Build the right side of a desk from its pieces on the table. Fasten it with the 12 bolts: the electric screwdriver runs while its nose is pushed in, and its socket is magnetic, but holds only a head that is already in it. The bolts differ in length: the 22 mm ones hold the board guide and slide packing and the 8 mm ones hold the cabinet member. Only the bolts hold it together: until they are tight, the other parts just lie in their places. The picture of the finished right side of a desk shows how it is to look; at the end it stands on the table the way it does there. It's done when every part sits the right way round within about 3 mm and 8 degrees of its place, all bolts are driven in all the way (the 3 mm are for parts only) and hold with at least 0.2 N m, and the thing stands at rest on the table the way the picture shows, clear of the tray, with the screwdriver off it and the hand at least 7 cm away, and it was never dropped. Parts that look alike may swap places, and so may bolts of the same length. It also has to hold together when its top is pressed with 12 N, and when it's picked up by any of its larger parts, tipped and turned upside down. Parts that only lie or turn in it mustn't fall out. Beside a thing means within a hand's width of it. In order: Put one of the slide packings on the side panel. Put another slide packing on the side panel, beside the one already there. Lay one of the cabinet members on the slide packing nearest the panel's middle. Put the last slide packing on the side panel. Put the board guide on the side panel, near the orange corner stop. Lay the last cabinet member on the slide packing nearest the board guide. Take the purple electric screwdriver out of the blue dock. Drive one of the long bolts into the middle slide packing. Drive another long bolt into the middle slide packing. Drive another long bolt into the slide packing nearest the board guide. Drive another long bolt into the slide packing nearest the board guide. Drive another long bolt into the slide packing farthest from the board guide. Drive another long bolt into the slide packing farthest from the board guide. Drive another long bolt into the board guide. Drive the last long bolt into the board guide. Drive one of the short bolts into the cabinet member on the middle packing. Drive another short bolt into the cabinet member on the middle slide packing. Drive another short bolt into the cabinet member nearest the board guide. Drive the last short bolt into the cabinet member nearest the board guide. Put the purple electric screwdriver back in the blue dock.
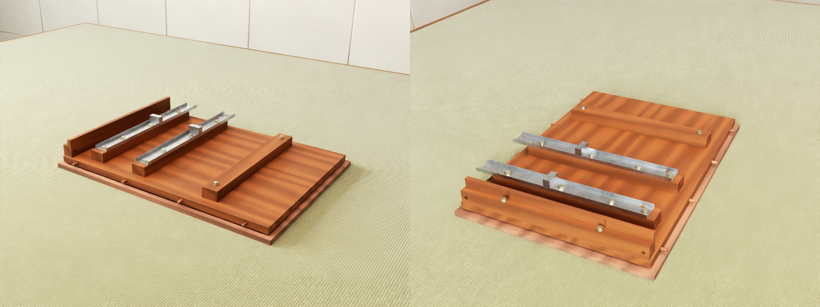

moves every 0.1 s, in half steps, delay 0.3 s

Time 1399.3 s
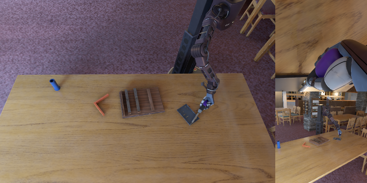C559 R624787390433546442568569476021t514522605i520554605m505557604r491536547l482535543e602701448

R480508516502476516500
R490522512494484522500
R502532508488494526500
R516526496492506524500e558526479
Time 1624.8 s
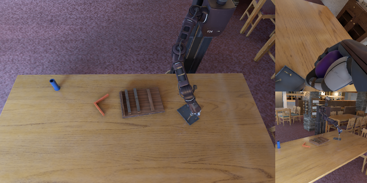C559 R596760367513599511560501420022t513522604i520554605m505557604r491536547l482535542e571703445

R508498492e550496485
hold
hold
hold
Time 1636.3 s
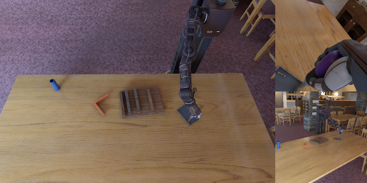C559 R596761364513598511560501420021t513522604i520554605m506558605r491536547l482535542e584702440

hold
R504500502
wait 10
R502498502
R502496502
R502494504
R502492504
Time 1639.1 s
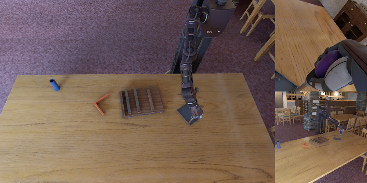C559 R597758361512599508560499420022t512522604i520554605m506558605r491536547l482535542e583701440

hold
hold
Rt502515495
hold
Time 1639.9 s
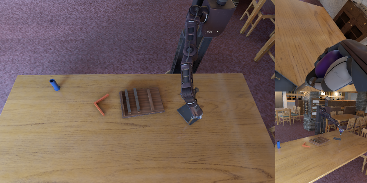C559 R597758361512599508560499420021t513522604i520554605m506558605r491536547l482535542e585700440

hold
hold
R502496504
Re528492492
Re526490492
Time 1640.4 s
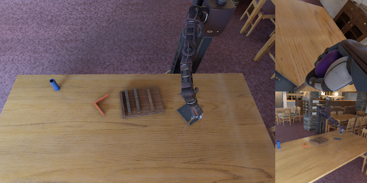C559 R597758361511599508560499420021t514522604i520554605m506558605r491536547l482535542e582701441

hold
hold
hold
Rt500515495
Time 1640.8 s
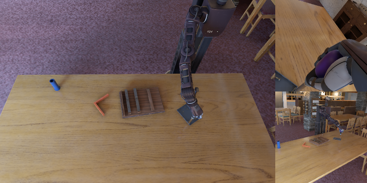C559 R597757361512599507560499420021t514522604i520554605m506558605r491536547l482535542e585700440

hold
Rt500515496
hold
hold
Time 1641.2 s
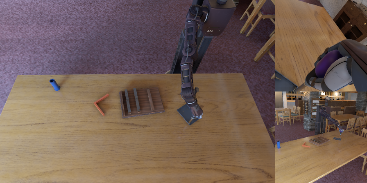C559 R597758361512599508560499420021t513522604i520554605m506558605r491536547l482535542e585700440

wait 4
Rm499490496
hold
R502496506
hold
hold
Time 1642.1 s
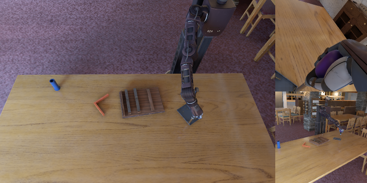C559 R597758361512599508560499420021t513522604i520554605m505558605r491536547l482535542e585700440

hold
hold
hold
hold
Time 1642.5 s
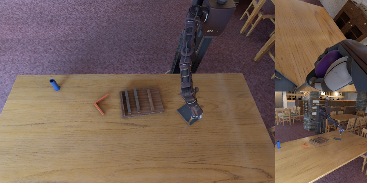C559 R597758362512599508560499420021t513522604i520554605m505558605r491536547l482535542e583701441

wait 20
Rt500515495
hold
hold
hold
hold
hold
Rt499515496
hold
hold
Rt500515496
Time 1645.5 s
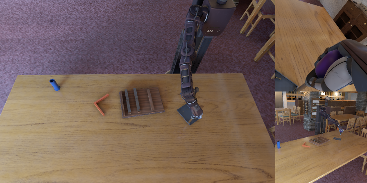C559 R597758362512599508560499420021t513522604i520554605m505558605r491536547l482535542e583701441

Rt501515496
hold
hold
hold
hold
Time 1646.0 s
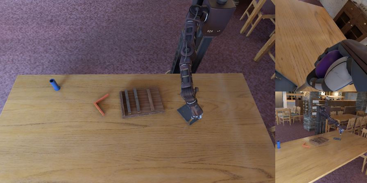C559 R597758362512599508560499420021t512522604i520554605m505558605r491536547l482535542e583701441

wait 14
R502496504498498500500t502515495
R500496506498494500500
R494496510494486498500t501515496e522488492
R496496514490480498500
R494498520488472498500e472512510
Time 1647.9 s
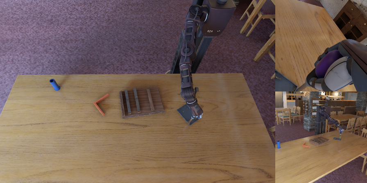C559 R597758362512599507562498421021t513522604i520554605m505557605r491536547l482535542e582701441

R492498526486468498500
R488500530484464498500
R490496530482464498500
R494498530482464500500
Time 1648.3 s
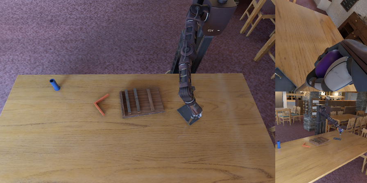C559 R595758365513599501576491436021t513522604i520554605m505557605r491536547l482535542e579703442

R496500528482464502500
R496502532480464504500
R496502530480466504500e462514521
R494504532480466506500
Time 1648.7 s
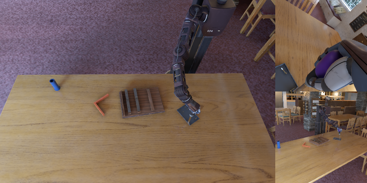C559 R594758369513599493588485455021t513522604i520554605m505557605r491536547l482535542e572707446

R494504530480466506500
R496506530480466508500
R498506528480468508500
R496506528480468510500
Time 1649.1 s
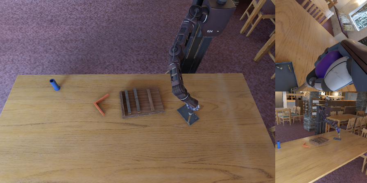C559 R592760375512598482596485478021t513522604i520554605m505557605r491536547l482535542e565710450

R494508528478468510500
R494508528478468512500
R494510526478468512500t499515495
R496510526478468514500
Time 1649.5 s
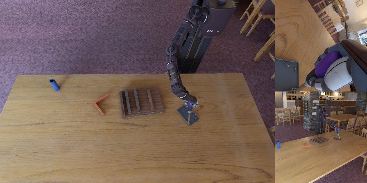C559 R591761379511595471599490502021t513522604i520554605m505557605r491536547l482535542e560712454

R496510524478470514500t499515496
R496510526478472514500
R496512524478472516500
R498512524478472518500
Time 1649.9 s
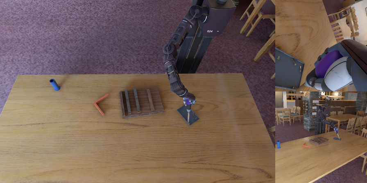C559 R590764384509591459597501524021t513522604i520554605m505557605r491536547l482535542e556714458

R496512522478472518500
R496514524476474518500
R496516526476474518500
R494518526474476518500
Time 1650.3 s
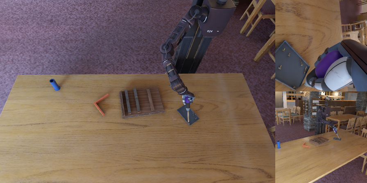C559 R589767387508585448590516540021t513522604i520554605m505557605r491536547l482535542e552715462

R494520528474478518500
R496528532470482514500
R497532536468486510500
R497536538468490506500
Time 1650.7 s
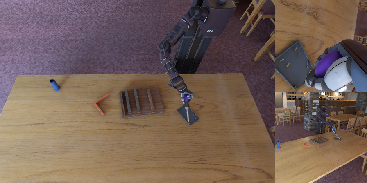C559 R587771392508576435579535550021t513522604i520554605m505558605r491536547l482535542e547717468

R497538538468494502500
R496532532474496500500
R498520524482498500500
R498508512490498500500
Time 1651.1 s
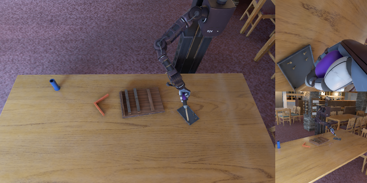C559 R587777398509561421573549547021t513522604i520554605m505558605r491536547l482535542e542720478

hold
R500500502
hold
hold
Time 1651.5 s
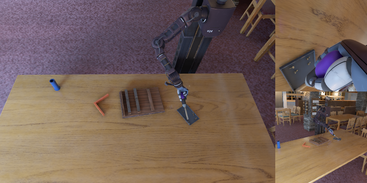C559 R586780400510554416573553543021t513522604i520554605m505558605r491536547l482535542e540721483

hold
hold
hold
hold
hold
Ri499495498
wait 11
Rt499515496
hold
hold
hold
hold
hold
hold
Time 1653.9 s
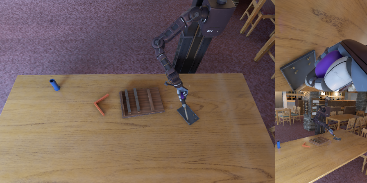C559 R586780400510554416573553543021t513522604i520554604m505558605r491536547l482535542e540721483

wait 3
Rt498515495m501490496
hold
hold
Rt500515496m499490497
Ri499495499
hold
Rm499490496
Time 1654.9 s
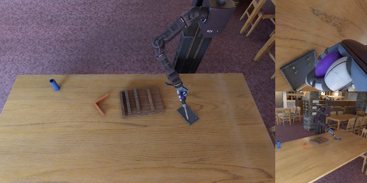C559 R586780400510554416573553543021t512522604i520554604m507558605r491536547l482535542e540721483

hold
Rt501514496
hold
hold
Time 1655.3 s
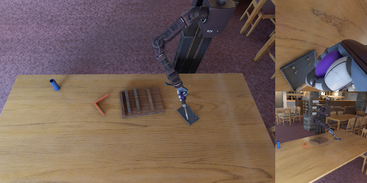C559 R586780400510554416573553543021t512522604i520554605m506558605r491536547l482535542e540721483

hold
hold
hold
hold
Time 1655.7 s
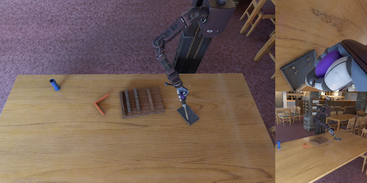C559 R586780400510554416573553543021t513522604i520554605m506558605r491536547l482535542e540721483

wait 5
Rt501515495
hold
hold
hold
Rt500514496
hold
hold
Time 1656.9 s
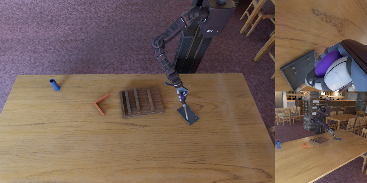C559 R586780400510554416573553543021t513522604i520554605m505558605r491536547l482535542e540721483

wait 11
R502498502500500502500
hold
R504502500
R502506500
R506510500498502502500
R504510500
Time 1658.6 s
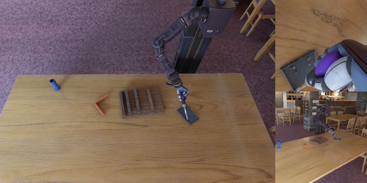C559 R586781400510554417572554543021t513522604i520554605m505558605r491536547l482535542e540721482

R504506498
R500502494
R502500494
R502500494
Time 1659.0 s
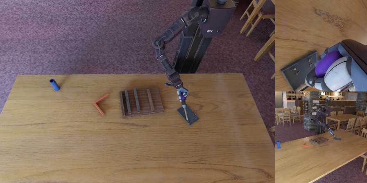C559 R586783400509554416572555542021t513522604i520554605m505558605r491536547l482535542e541722482

R504498494
R504498494
R506498496
R504496496500500500500
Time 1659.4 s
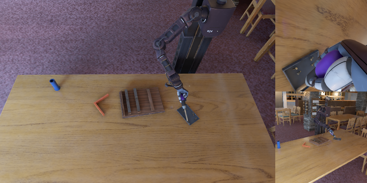C559 R586783398509554416572554542021t513522604i520554605m505558604r491536547l482535542e542723481

R504496498
R504496498
R506498498
R506498496
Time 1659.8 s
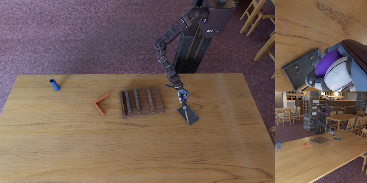C559 R587783397509554416572554543021t513522604i520554605m505558604r491536547l482535542e543723480

hold
R502498502
hold
hold
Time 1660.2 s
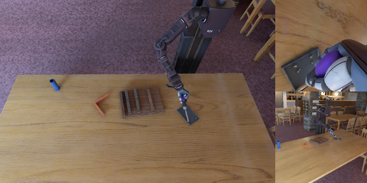C559 R587783397509554416572554543021t513522604i520554605m505558604r491536547l482535542e544723479

R502498500
hold
hold
hold
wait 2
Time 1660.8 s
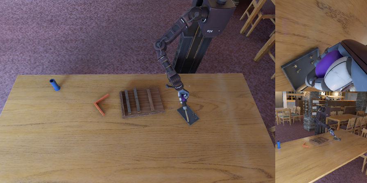C559 R587783397509554416572554543021t513522604i520554605m505558604r491536547l482535542e544723480

R502498498
R502500498
R502500496
R508508500494504502500
R514518506486508506500
R512526510478504508500
R502530508474496510500
R488526502478486510500
R476514496486478512500
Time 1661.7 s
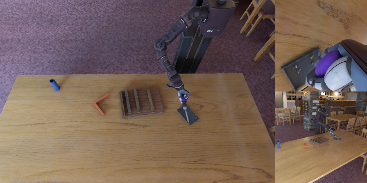C559 R588785398505549413572558537021t513522604i520554605m505558604r491536547l482535542e544725482

R478490486502478516500
R490472482514482520500
R506468484518492522500
R518472490516504520500
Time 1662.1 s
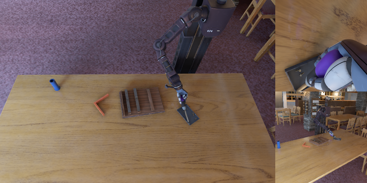C559 R585789398511539409564568537021t514522604i520554605m505558604r491536547l482535542e543725482

R526490498504512518500
R526506506492514514500
R516524510480506510500t499514496
R502532508472496508500
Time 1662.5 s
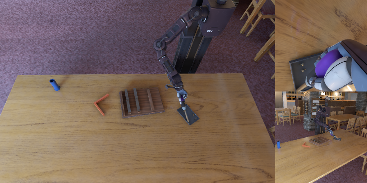C559 R586784397508550414553571546021t514522604i520554605m505558604r491536547l482535542e544722477

R488528504476486510500
R480512496486478514500
R480490486502478518500
R488474482514482520500
